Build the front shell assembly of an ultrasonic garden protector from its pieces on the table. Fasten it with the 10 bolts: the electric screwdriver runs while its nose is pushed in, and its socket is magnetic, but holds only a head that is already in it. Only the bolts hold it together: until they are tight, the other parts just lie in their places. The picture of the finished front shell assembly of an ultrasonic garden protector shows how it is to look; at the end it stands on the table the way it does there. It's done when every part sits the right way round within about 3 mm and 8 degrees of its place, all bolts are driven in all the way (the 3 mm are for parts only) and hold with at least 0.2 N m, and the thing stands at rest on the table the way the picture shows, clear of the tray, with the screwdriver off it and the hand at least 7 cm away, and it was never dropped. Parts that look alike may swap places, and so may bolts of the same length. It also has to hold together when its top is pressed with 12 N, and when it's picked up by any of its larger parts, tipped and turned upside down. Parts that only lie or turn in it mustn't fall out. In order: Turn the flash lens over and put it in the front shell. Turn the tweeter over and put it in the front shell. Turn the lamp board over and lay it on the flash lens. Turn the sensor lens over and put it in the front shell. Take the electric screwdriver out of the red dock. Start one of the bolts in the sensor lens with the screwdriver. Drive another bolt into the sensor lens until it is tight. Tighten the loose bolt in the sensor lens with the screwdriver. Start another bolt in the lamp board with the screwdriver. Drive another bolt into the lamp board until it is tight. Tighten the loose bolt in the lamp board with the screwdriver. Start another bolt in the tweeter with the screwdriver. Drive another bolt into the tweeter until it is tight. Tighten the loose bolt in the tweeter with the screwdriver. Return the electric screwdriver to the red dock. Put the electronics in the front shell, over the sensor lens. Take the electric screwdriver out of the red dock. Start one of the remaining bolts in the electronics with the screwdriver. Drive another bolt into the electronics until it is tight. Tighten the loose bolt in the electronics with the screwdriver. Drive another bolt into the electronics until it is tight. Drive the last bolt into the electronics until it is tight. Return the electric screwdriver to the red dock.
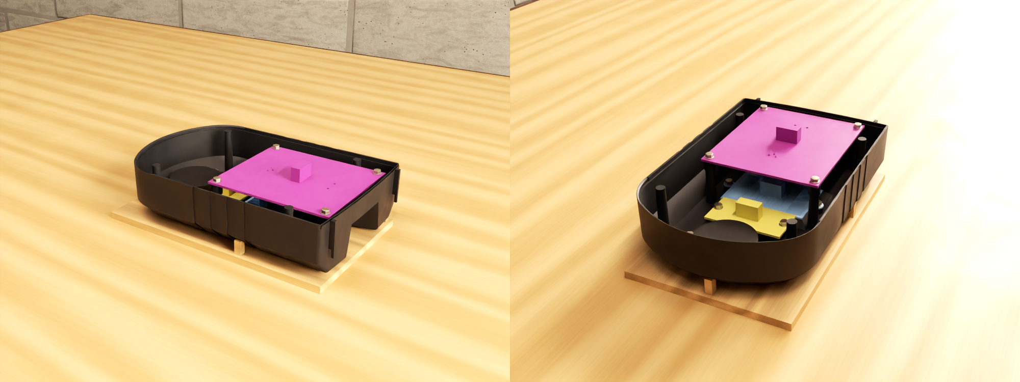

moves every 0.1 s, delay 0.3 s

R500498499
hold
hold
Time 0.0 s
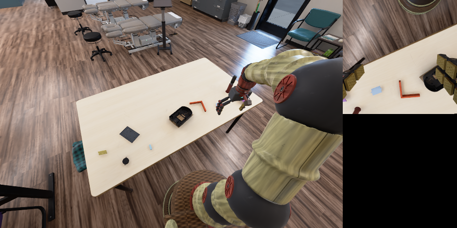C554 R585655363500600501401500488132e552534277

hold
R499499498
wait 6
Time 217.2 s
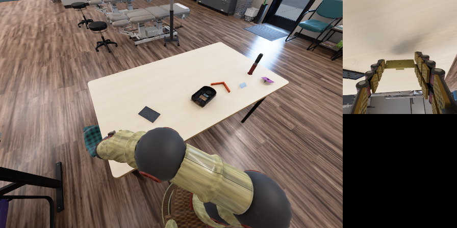C554 R410690345484570569402500478059e492567268

hold
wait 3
R501499500
R501500500
R501501500
R501501499
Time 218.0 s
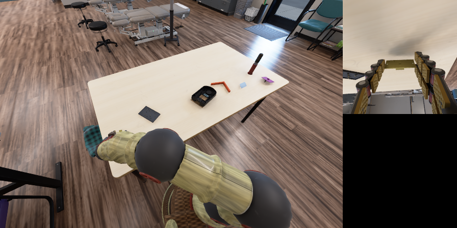C554 R410690345484570570402499478059e492568268

R501501499
R501501499
R501501499
R501501499
R501498499
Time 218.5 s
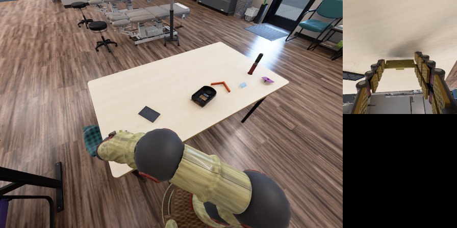C554 R410691345484570570402499478059e492568268

hold
hold
hold
hold
hold
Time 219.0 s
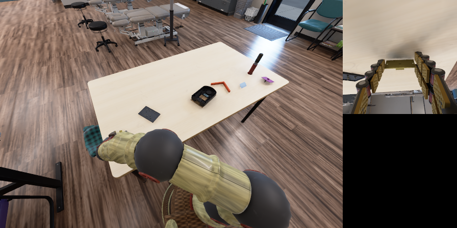C554 R410692345484570570402499478059e491569268

R501498499500500500519
hold
hold
hold
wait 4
R501497500
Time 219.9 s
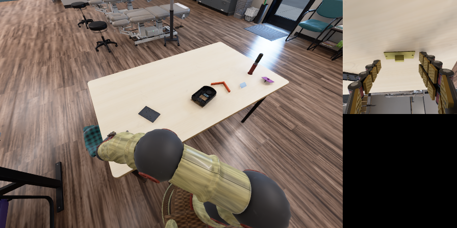C554 R410692345484570570402499478079e491569268

hold
hold
hold
hold
hold
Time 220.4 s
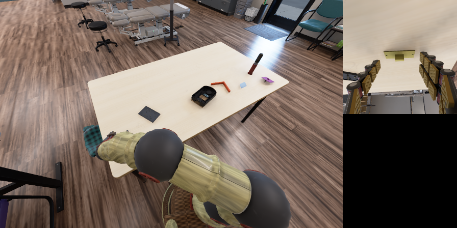C554 R410692345484570570402499478079e492568268

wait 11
R501497499500500500503
R501494499499498498500
R501490500498496496496
R501486500497492492500
R501484501495488489488
R501486501493484485500
R501489501492482483486
R501493501491480483500
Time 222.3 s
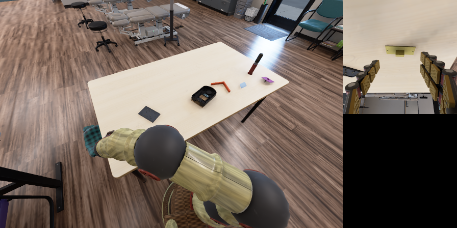C554 R410688345484573566405506470081e492565269

R500495501491480484497
R501496501491479485500
R501497501490478486497
R501497501490478487500
R501496501490477488497
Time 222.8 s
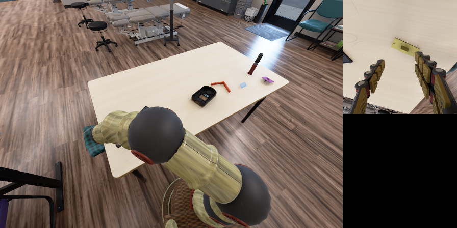C554 R410685345487586550424524439063e491556274

R500496500490477488500
R501496501490476489500
R501497501489476491500
R501496501489476492497
R501496500489475493500
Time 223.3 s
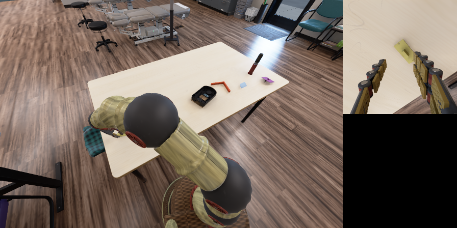C554 R410684346492595530460525412055e488553280

R500496500489475494500
R501497501490478495500
R501497501491481496500
R501497500494486498500
R501497499496491499500
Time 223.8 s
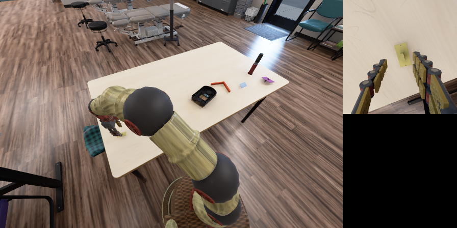C554 R410683346496600508504509400052e485556287

R501497499
hold
hold
hold
hold
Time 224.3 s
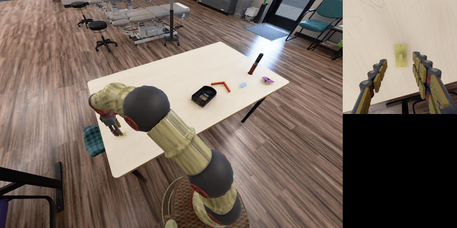C554 R410682346499600500521500402052e484558291

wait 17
R501499499500500500496
R501500499
R501502499500500500486
R501504498
R501507498500500500476
R501510497
R501511498501500501488
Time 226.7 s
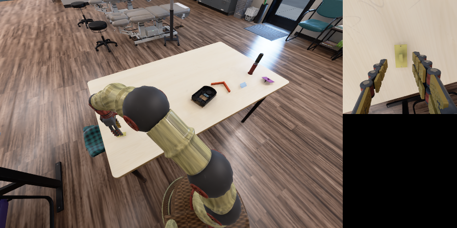C554 R410683346499600500521500402047e483559292

R501511498
R501510498
R500508499
R500507499
R501504500
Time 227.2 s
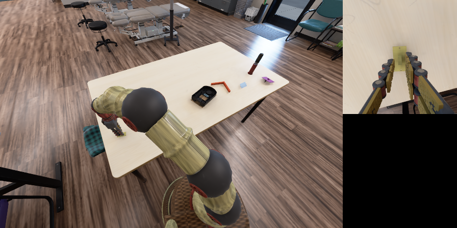C554 R410689345499600500521501402021e482561292

R501502499
hold
R501499499
R501498500500500500485
hold
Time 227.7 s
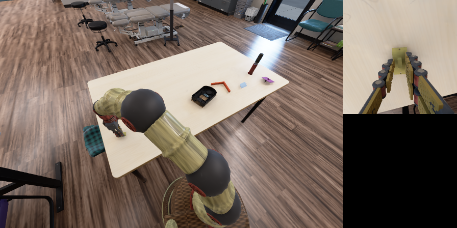C554 R410693345499600500521501402021e481562293

hold
hold
hold
hold
hold
R501498499500500500497
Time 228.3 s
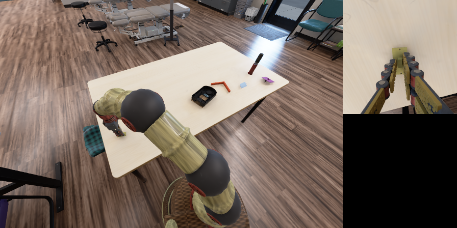C554 R410693345499600500521501402008e481563293

hold
hold
hold
hold
hold
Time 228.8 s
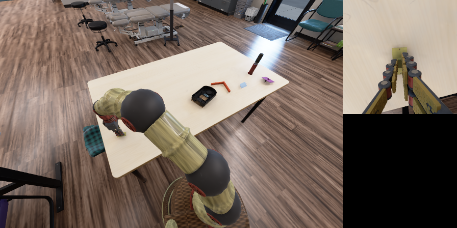C554 R410693345499600500521501402007e481563293

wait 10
R501497499
R501495499
R503492500
R508488503500501500500
R515485507500502500500
R524484512500504500500
R532485517500506500500
R539486521500507500500
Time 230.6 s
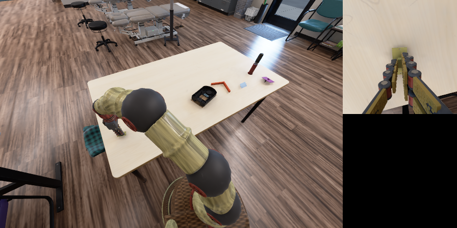C554 R411691346499600500521501402007e482561293

R543486524500508500500
R546487525500508499500
R547487525500508499500
R547488525500508499500
R547488526500508500500
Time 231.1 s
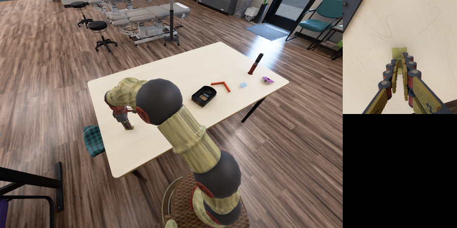C554 R427684355498600500511501401007e492555294

R547489526500508499500
R547489526500509499500
R547490525501509499500
R547491525501508500500
R547491525500508499500
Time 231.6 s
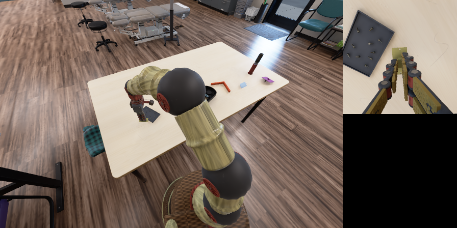C554 R450679368498600500496500400007e504551298

R547492526500508499500
R547492526500508499500
R548493526501509500500
R548493527501509499500
R549494527500509499500
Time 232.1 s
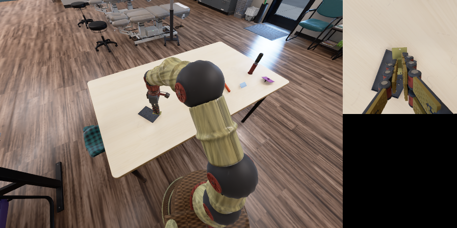C554 R473675381499600500482500402007e514549301

R550495528500509499500
R551496528501509500500
R551498528501509499500
R551498528500509499500
R551500529500509499500
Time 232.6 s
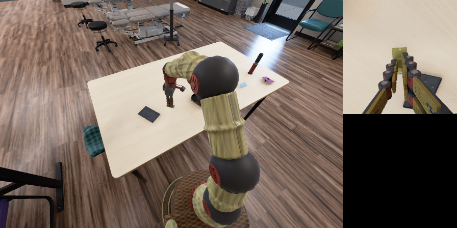C554 R497672395499600500467499406007e524550307

R551501529501509500500
R551501527501509500500
R550501527501509499500
R550502528501509499500
R549503528500509499500
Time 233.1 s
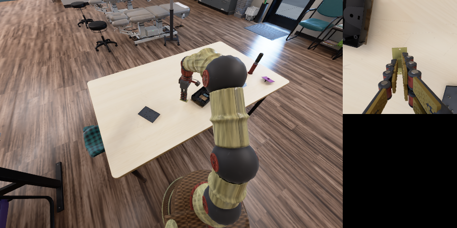C554 R523673409499600500452499412007e534555316

R549503527500508499500
R547504526501508499500
R545503525501508500500
R542503522501508500500
R537502520501507499500
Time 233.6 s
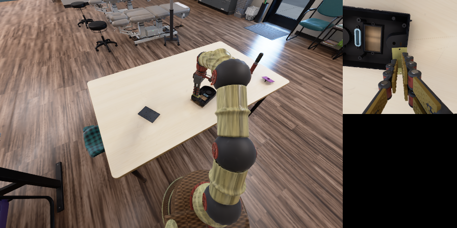C554 R548675424499600500439499421007e544564327

R529502516501505499500
R519500511501504499500
R512500506
hold
hold
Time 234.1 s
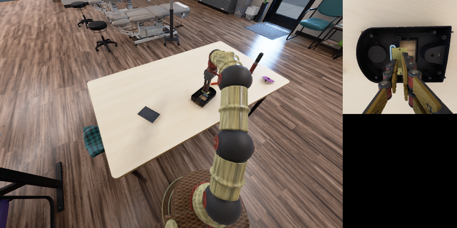C554 R567677435499600500430500429007e553574335

hold
hold
hold
hold
hold
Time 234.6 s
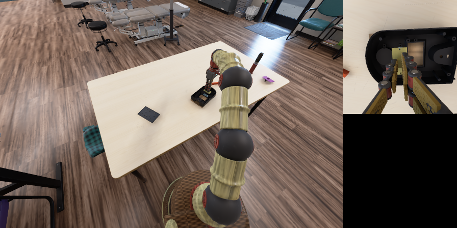C554 R571677437500600501428500430007e555576337

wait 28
R499500499
R499503498500500501500
R498507498
R498510498
R498512499
R499512498
R500512498
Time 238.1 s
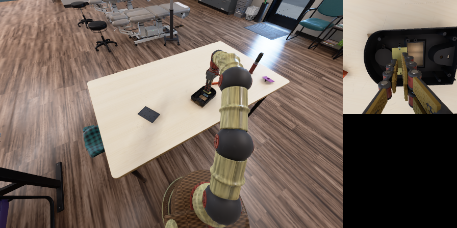C554 R570679436499600501428500430007e555577337

R500510499
R500507499
R499504499
hold
hold
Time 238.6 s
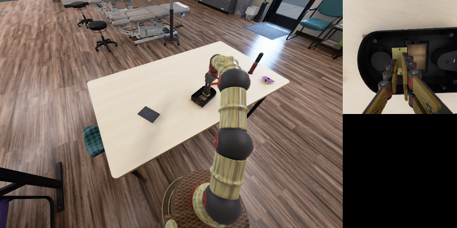C554 R570686436499600501428500430007e555579338

hold
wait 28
R500499499
R501499500
R501500500
R500500500
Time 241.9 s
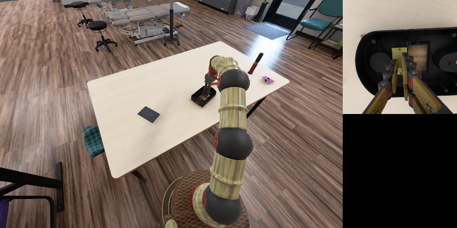C554 R570688436499600501428500430007e555580339

R499500499
R499500499
R499500498
R499501498
hold
